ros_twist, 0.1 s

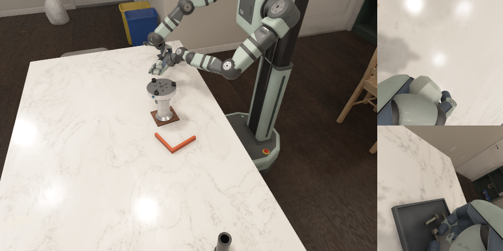R 459 -347 760, -6 2 -100, -78 -62 3, 3, tips 14 28 90, 15 51 91, 5 36 63, -8 34 55. L 617 -74 873, 95 -31 8, -5 12 99, 0, tips 31 -51 87, 17 -31 66, 4 -27 63, -7 -24 60. Base. Camera 745 1123 1613, -20 -68 -70, -96 29 -1

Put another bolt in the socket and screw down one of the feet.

right_twist: {linear: {x: 0.000, y: 0.000, z: 0.000}, angular: {x: 0.00, y: 0.00, z: 0.00}}
right_gripper: {position: 0.000}
right_thumb: {thumb_x: 0.005, thumb_y: 0.011, thumb_z: -0.015}
right_index: {index_x: 0.005, index_y: -0.011, index_z: -0.015}
right_middle: {middle_x: 0.001, middle_y: 0.000, middle_z: -0.016}
right_ring: {ring_x: 0.000, ring_y: 0.000, ring_z: -0.010}
left_twist: {linear: {x: 0.000, y: 0.000, z: 0.000}, angular: {x: 0.00, y: 0.00, z: 0.00}}
left_gripper: {position: 0.000}
left_thumb: {thumb_x: 0.000, thumb_y: 0.000, thumb_z: 0.000}
left_index: {index_x: 0.000, index_y: 0.000, index_z: 0.000}
left_middle: {middle_x: 0.000, middle_y: 0.000, middle_z: 0.000}
left_ring: {ring_x: 0.000, ring_y: 0.000, ring_z: 0.000}
cmd_vel: {linear: {x: 0.000, y: 0.000}, angular: {z: 0.00}}
